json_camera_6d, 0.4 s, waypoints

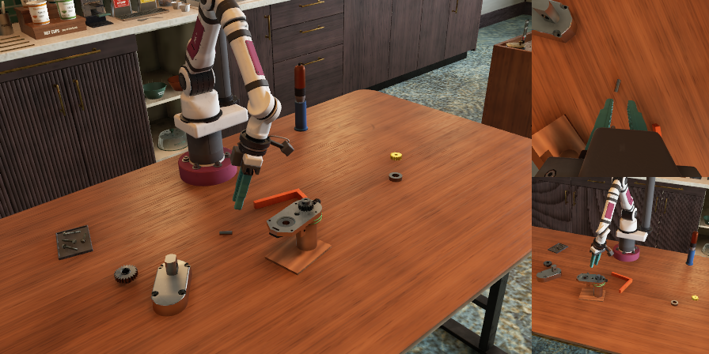R -66 55 1237, -26 85 47, -17 -51 84, 23. Camera 737, -5 -87 -49
{"arm": {"position": [-0.066, 0.055, 1.237], "rotation": [-0.951, -0.138, -0.276, -0.170, -0.514, 0.841], "gripper": 0.023}}

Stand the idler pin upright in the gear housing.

{"arm": {"position": [-0.085, 0.090, 1.246], "rotation": [-0.957, -0.252, -0.147, -0.004, -0.493, 0.870], "gripper": 0.023}}
